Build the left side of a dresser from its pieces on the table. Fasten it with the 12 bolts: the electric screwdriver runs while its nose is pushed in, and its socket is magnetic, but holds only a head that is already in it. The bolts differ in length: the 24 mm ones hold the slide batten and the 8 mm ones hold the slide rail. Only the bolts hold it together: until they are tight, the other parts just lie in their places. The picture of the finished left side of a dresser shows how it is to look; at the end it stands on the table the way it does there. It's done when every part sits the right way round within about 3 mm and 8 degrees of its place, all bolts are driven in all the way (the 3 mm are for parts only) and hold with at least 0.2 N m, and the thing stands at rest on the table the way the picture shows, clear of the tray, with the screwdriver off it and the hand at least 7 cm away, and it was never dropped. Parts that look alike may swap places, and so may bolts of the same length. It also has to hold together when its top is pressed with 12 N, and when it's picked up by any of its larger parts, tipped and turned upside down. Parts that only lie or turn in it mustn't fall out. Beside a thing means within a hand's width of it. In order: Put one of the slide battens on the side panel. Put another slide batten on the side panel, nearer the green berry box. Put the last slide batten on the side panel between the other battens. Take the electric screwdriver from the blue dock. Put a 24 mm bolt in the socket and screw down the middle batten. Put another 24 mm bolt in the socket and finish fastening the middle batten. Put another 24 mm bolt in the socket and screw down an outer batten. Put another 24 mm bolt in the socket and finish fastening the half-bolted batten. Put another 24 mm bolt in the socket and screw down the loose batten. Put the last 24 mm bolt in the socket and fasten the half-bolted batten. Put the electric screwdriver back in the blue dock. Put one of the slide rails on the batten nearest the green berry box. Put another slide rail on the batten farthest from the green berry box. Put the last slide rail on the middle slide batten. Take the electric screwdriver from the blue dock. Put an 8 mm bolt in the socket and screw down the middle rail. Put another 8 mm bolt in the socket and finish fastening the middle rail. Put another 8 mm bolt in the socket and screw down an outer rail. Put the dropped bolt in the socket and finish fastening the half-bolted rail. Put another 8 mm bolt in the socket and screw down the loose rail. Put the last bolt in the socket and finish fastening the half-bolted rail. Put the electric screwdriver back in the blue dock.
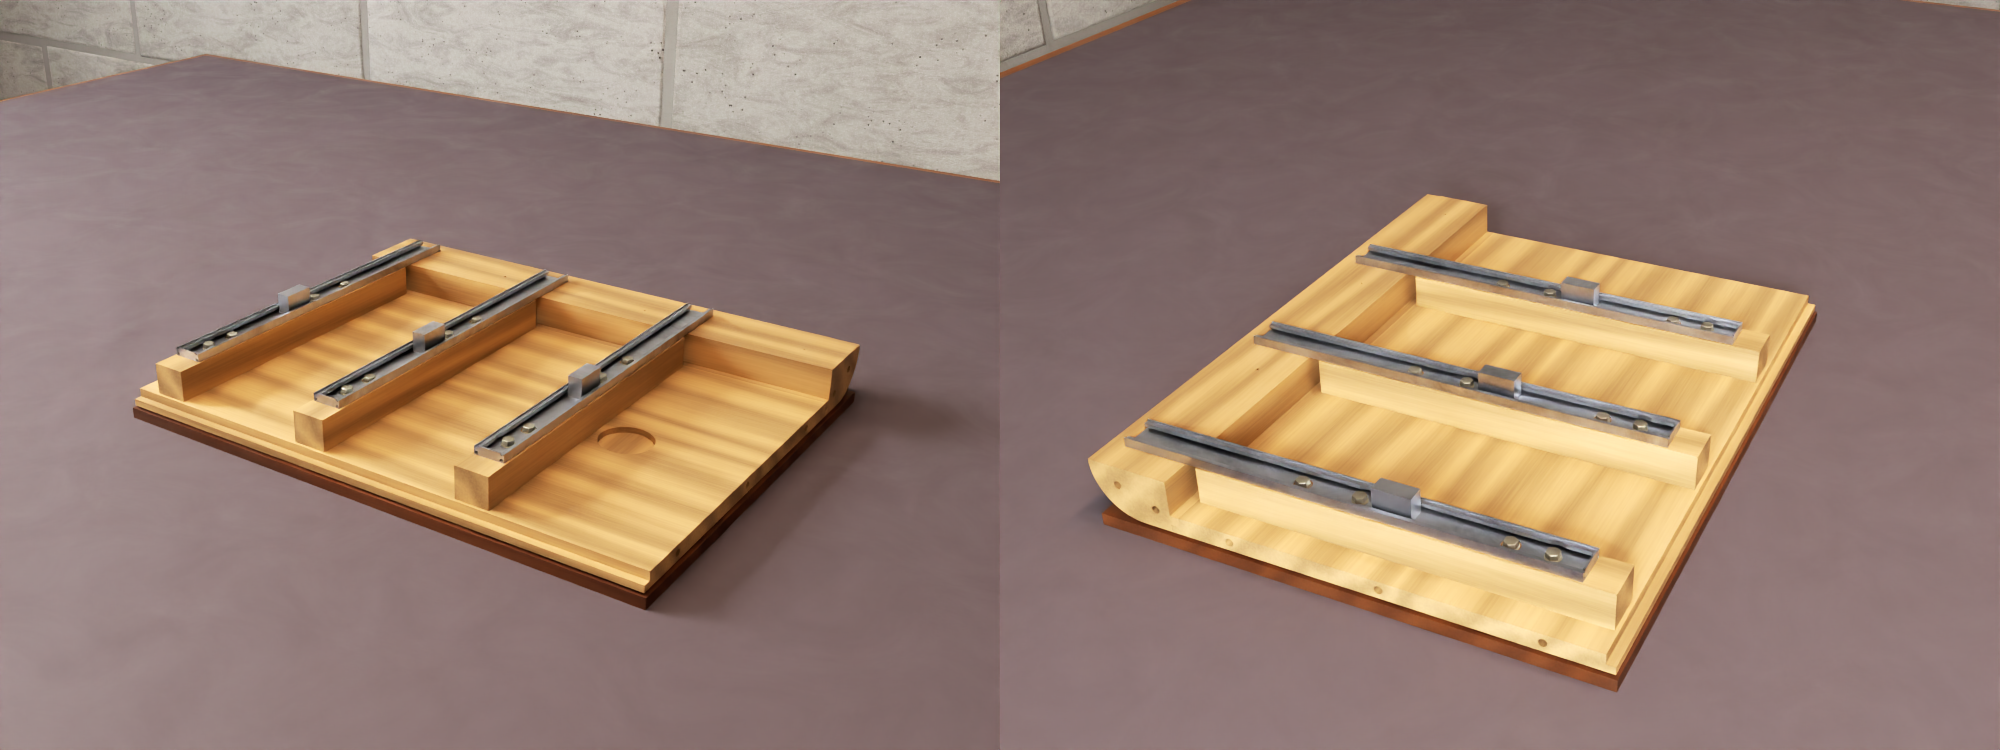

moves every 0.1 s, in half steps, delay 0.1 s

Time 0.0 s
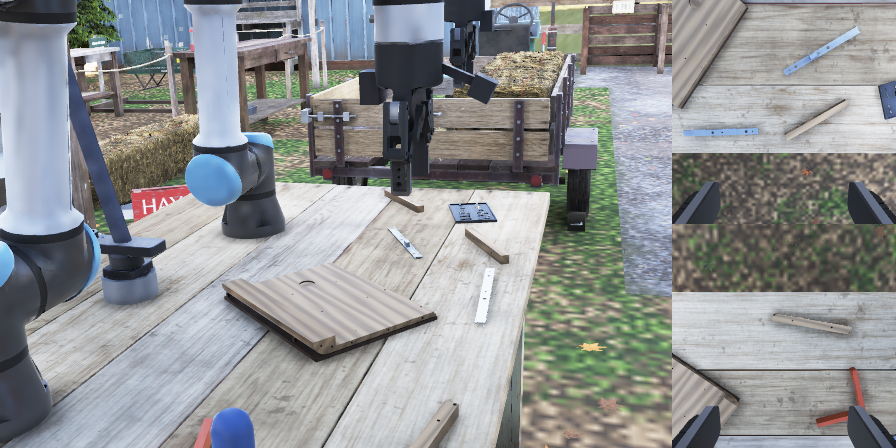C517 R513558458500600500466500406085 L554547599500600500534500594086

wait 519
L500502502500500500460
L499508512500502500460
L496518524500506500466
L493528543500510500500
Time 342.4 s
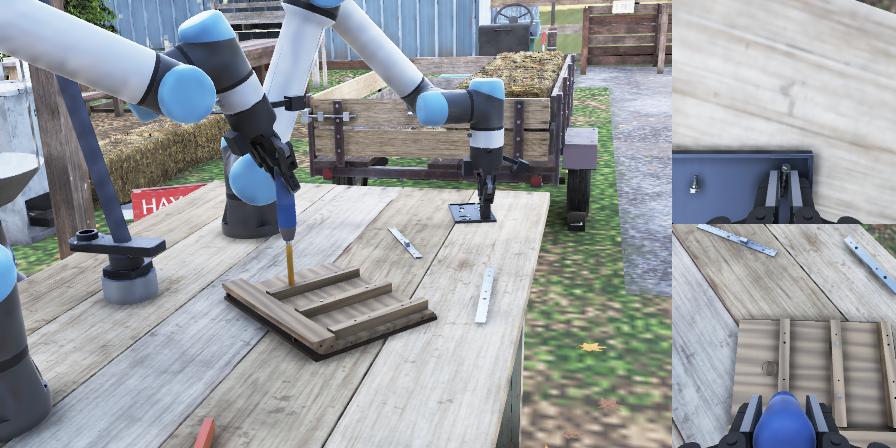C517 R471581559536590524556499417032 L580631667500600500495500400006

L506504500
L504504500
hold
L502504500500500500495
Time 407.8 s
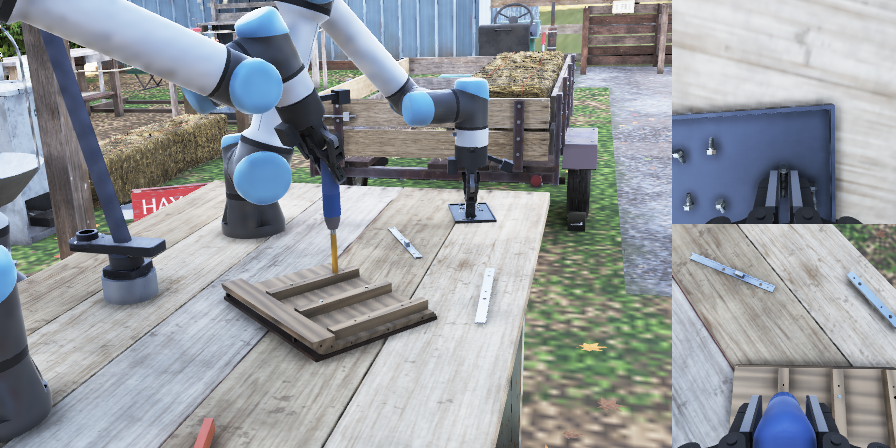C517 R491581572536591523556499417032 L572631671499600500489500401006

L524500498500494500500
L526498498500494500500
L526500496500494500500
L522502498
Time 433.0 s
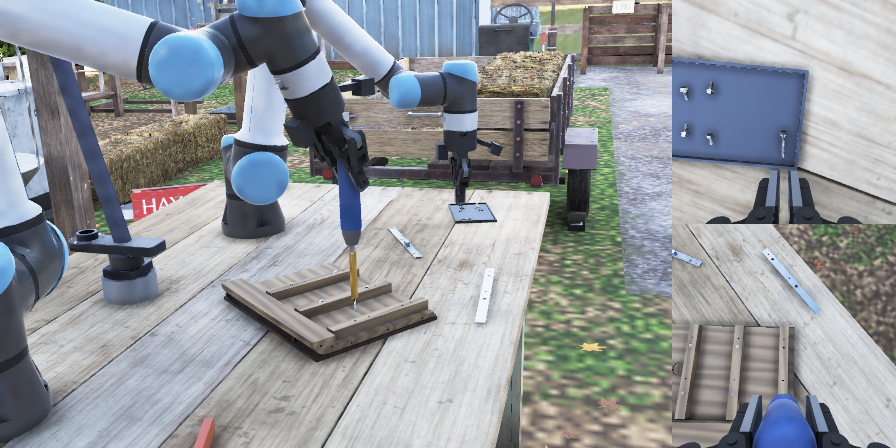C517 R498571519536590523556499417032 L564621666500600500504500400006

hold
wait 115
R500500500
R500506500
R498510500
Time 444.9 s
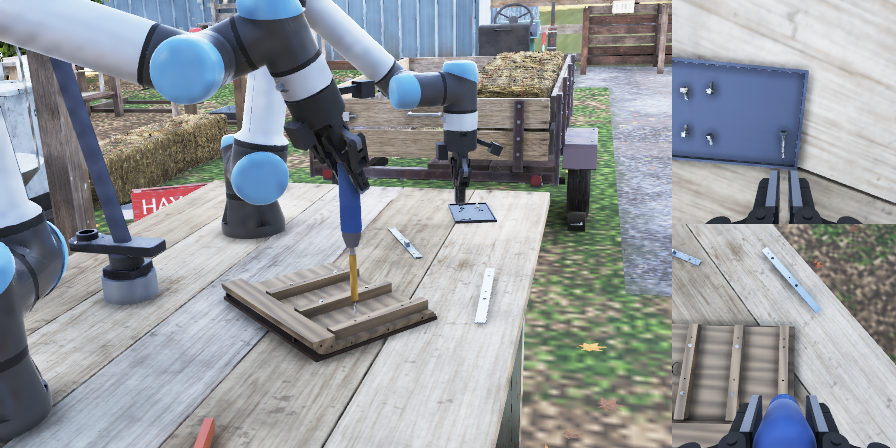C517 R499572519536590523556499417032 L564621666500600500505500400006

R498510500
R500508500
R500506500
R500504500
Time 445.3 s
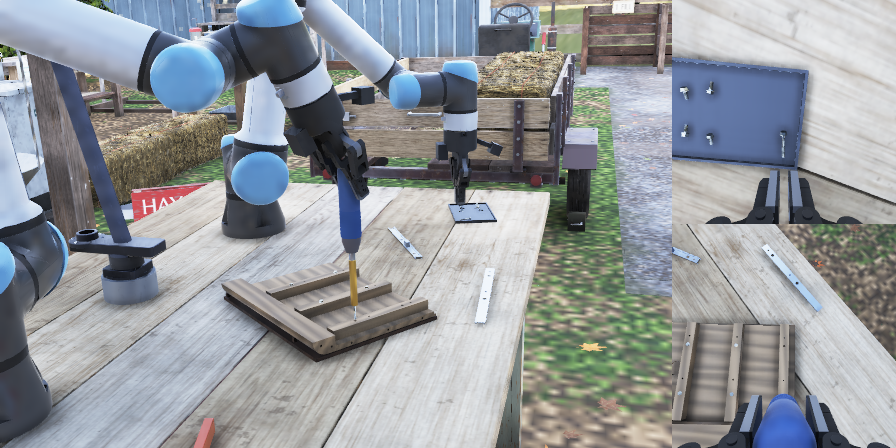C517 R498574519536590523556499417032 L564621666500600500505500400006

R500502500
R500504500498500502500
hold
hold
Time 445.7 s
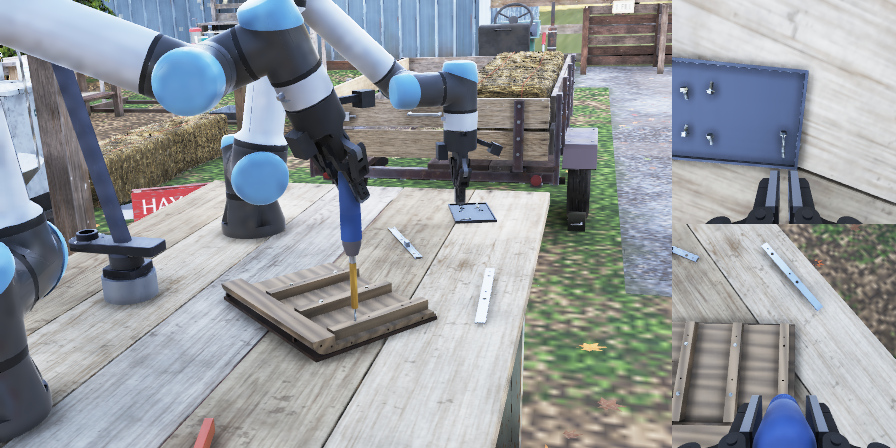C517 R498575519535591523556499417032 L564621666500600500505500400006

hold
hold
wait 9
R500500498
R500504498
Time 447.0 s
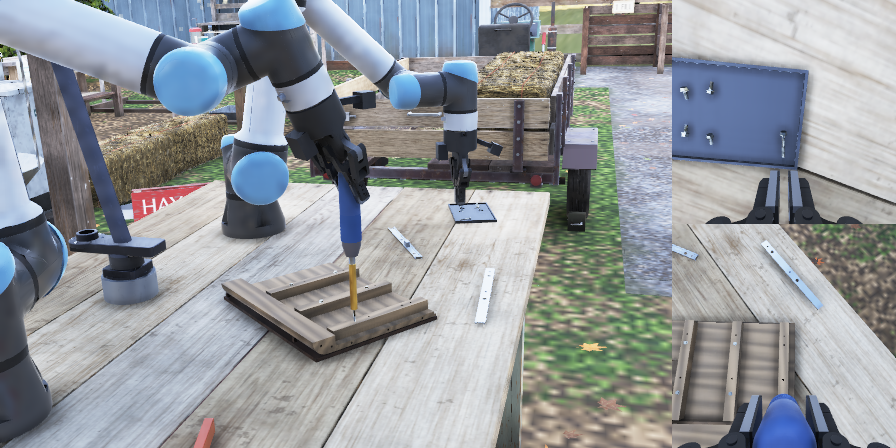C517 R498575519535591523556499417032 L564621666500600500505500400006

R500508500
R498510500
R498510500
R498508500
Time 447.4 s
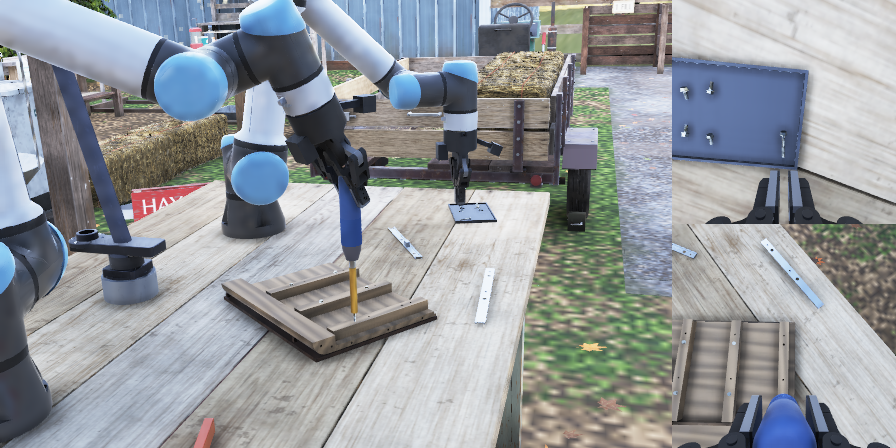C517 R498577519535591523556499417032 L564621666500600500505500400006

R500508500
R500508500
R500508498
hold
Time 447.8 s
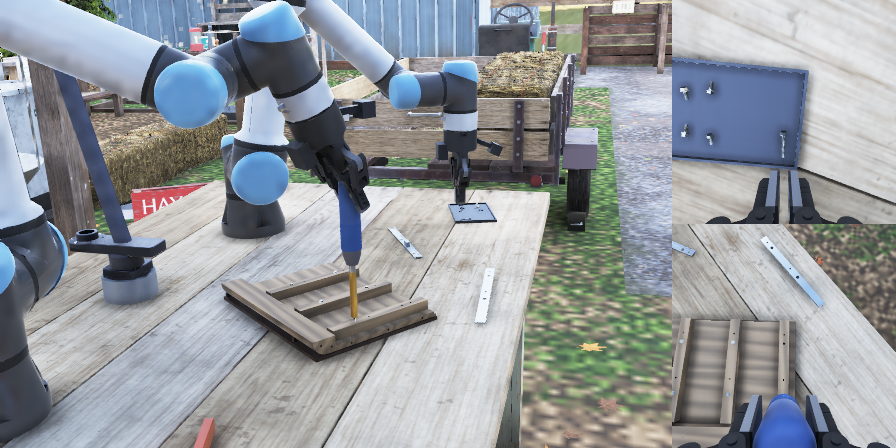C517 R498579519535591523556499417032 L564621666500600500505500400006

hold
R498508500
hold
hold
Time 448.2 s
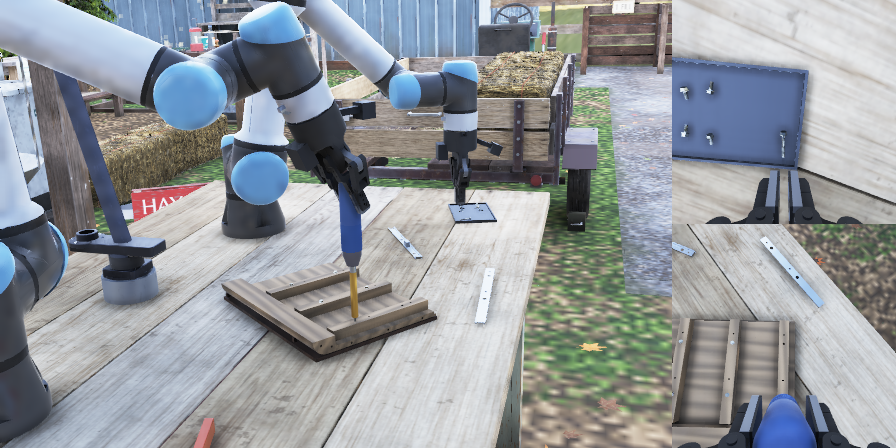C517 R498579519536591523556499417032 L564621666500600500505500400006

hold
hold
hold
hold
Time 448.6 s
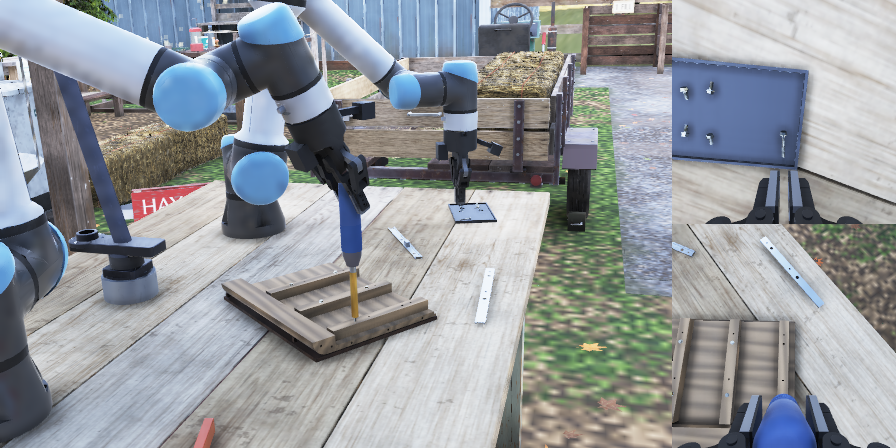C517 R498579519536591523556499417032 L564621666500600500505500400006

hold
hold
R500508500
hold
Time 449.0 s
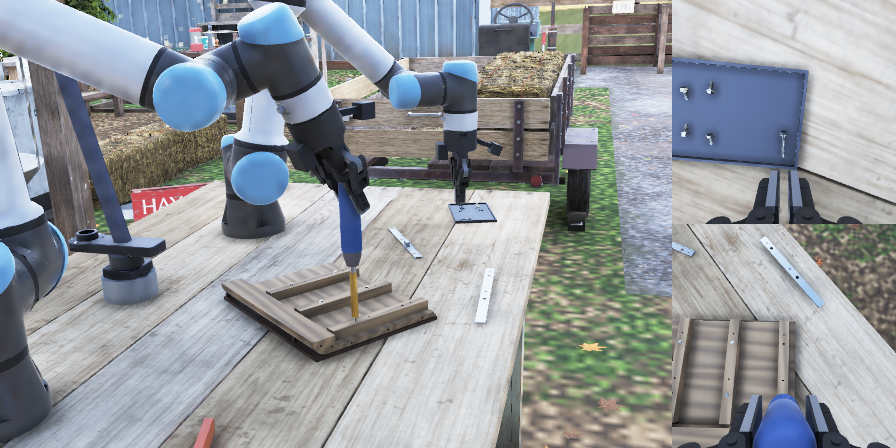C517 R498579519536591523556499417032 L564621666500600500505500400006

hold
R498508500
hold
hold
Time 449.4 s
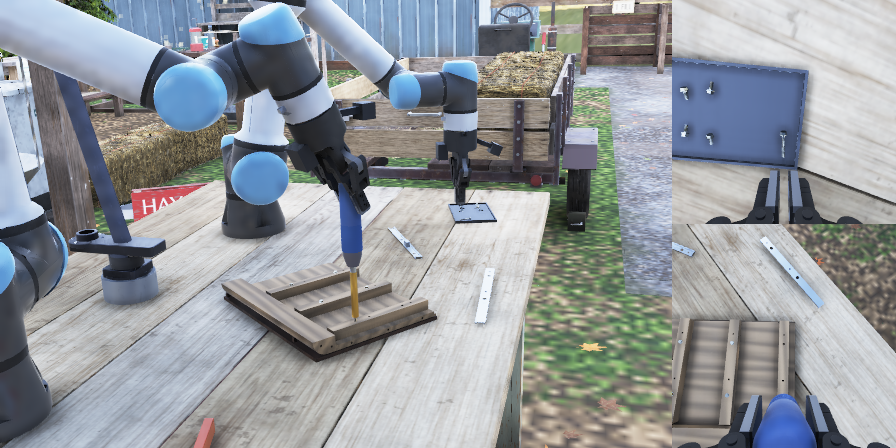C517 R498579519536591523556499417032 L564621666500600500505500400006

hold
hold
hold
hold
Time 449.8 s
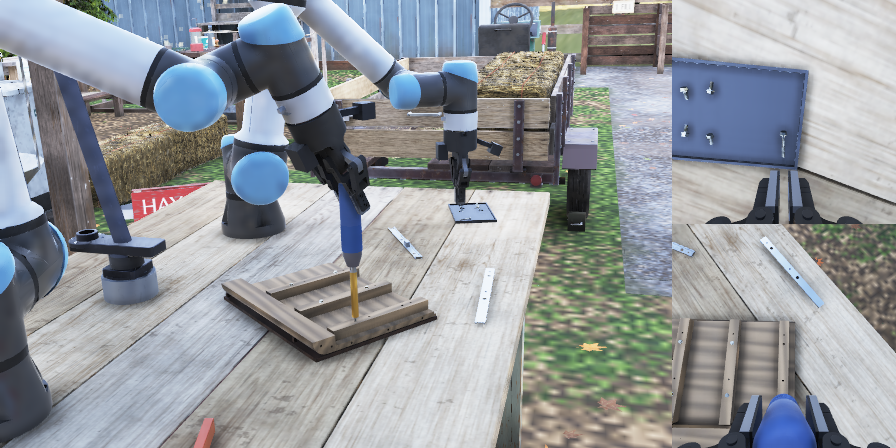C517 R498579519536591523556499417032 L564621666500600500505500400006

R498510500
hold
hold
hold
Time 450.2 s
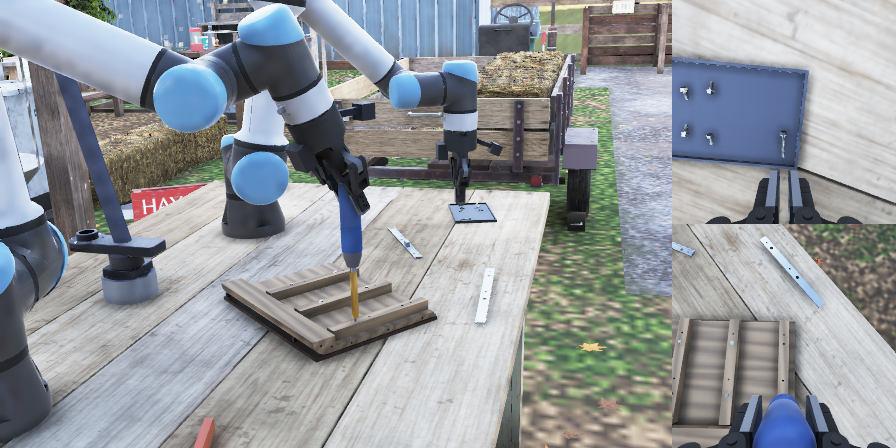C517 R498580519536590523556499417032 L564621666500600500505500400006

hold
hold
hold
hold
